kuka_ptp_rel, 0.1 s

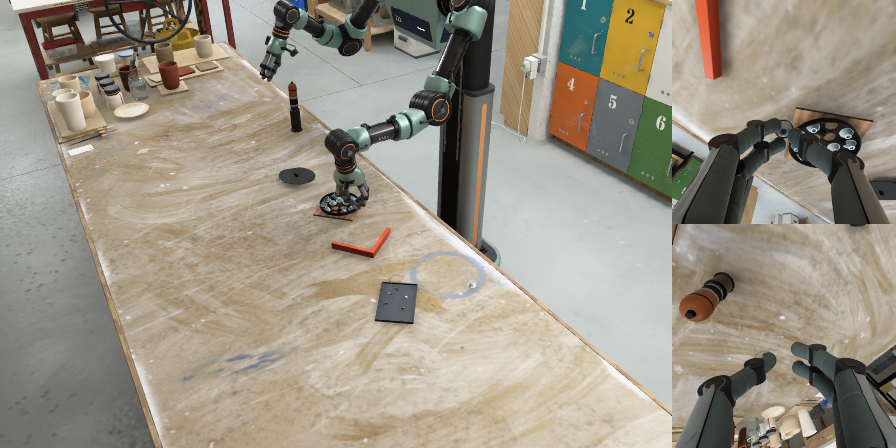R joints 12 31 120 26 -107 -27, 503 -361 255, 36 -10 -93, 74 64 22, 16, tips 0 -17 146, 12 16 147, -12 16 147. L joints 30 13 62 20 -107 136, 514 304 78, -24 -17 -96, 76 -64 -7, 4, tips 0 13 146, 12 -11 147, -12 -5 146. Torso joints 781. Base. Camera 1237 1738 1108, -34 -75 -57, -89 45 -6

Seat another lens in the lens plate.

R: PTP_REL {A1 0.03, A2 -0.08, A3 0.01, A4 -0.09, A5 -0.06, A6 -0.04}
R: GRIP(16.7)
L: PTP_REL {A1 0.01, A2 0.02, A3 -0.05, A4 0.03, A5 0.03, A6 -0.03}
L: GRIP(0.0)
SET_base({forward 0.0, left -18.8, turn_left -0.03})
